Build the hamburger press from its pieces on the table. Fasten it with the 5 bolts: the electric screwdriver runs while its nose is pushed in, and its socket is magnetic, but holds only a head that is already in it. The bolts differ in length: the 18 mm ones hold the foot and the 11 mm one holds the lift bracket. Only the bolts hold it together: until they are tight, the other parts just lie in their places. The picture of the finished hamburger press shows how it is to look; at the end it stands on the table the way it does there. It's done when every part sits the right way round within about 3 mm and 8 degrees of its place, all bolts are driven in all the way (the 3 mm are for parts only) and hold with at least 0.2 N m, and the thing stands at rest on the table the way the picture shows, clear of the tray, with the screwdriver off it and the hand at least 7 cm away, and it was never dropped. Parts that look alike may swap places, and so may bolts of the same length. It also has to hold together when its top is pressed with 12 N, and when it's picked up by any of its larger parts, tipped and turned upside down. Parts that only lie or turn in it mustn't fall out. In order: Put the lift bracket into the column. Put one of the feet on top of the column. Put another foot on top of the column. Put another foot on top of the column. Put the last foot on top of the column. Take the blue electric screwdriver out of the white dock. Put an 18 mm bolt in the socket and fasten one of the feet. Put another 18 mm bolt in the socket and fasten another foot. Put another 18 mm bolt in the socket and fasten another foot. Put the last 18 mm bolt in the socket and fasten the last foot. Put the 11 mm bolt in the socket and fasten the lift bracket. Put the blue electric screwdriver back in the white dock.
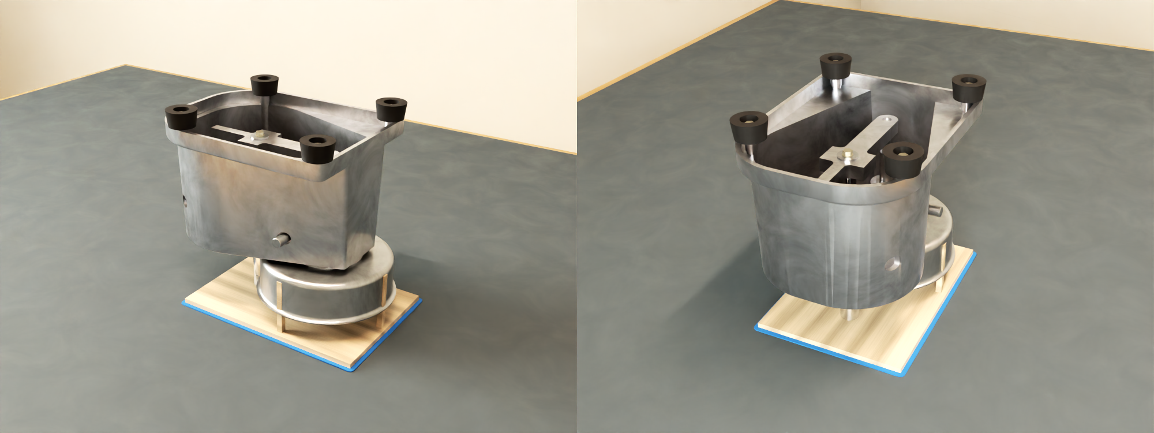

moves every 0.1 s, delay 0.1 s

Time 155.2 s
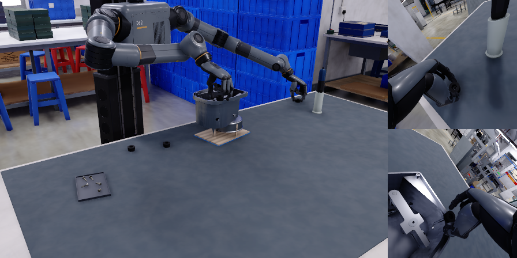C523 R521604573498600491591498459027t517517623i526576625m506544575r487540567e422558538 L639652708495597478400495500011t515473623i525435624m506456569r487460561e530575734

Lm500500497
Lm500500497r500499498
Lm500500497r500499498
Lm500499498
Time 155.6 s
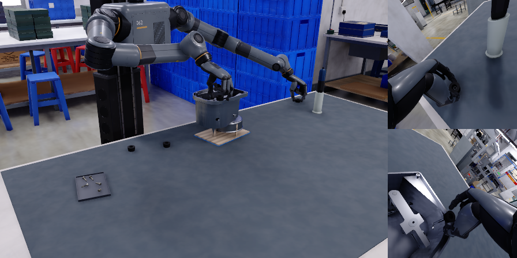C523 R521604573498600491591498459027t517517623i526576625m506544575r487540567e422558538 L639652708495597478400495500011t516473623i525435624m506456565r487459558e530575734

Lr500499499
Lt504488498
Lr500499499
hold
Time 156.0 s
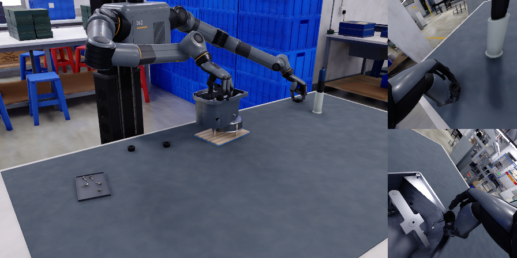C523 R521604573498600491591498459027t517517623i526576625m506544575r487540567e422558538 L639652708495597478400495500012t516473623i525435624m506455564r486458557e530575734

Lt503487497
hold
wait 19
R500495500t500498500i500502500 L500495500
R500484500 L499483500
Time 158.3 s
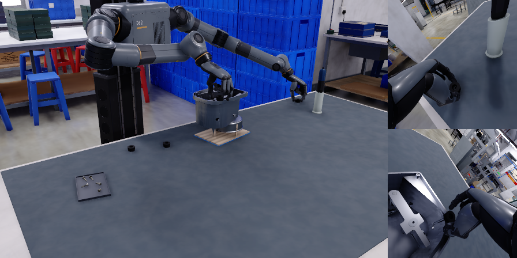C523 R521603573498600491591498459027t517516623i526576625m506544575r487540567e422557538 L639651708495597478400495500012t517473624i525435624m506455564r486457556e530575735

R497476496501497500500i500502500 L497472494500503500500
R492474489504492501500 L492466482500510501500
R485479483507488502500 L485466470501515501500
R479490478508485502500 L481469461501517501500
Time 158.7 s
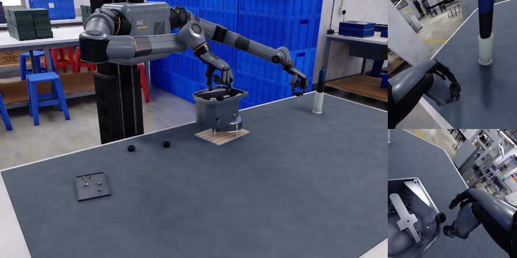C523 R518593569497600496595501469029t517515623i526578625m506544575r487540567e414550536 L635638700492597479401495513012t517473624i525435624m506455564r486457556e528568741

R473503479509484502500 L478474457501516501500
R468514483508484502500 L476477456500515501500
R464522487507483501500 L475478456500514501500
R462529492507483500500 L474479457500513501500e502489502
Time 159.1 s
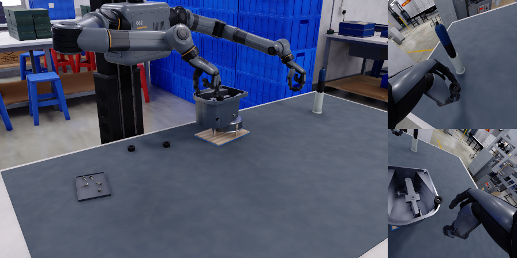C523 R506596562495600506599506491029t517515623i526578625m506544575r487540567e399545536 L625629683487598483406494533012t517473624i525435624m506455564r486457556e528564743

R462535497506484500500 L473480458500512501500
R463538502504484500500 L471481457500512502500
R464538506503484500500 L471481457500511501500
R466539509502484500500e488496505 L471482458499510501500
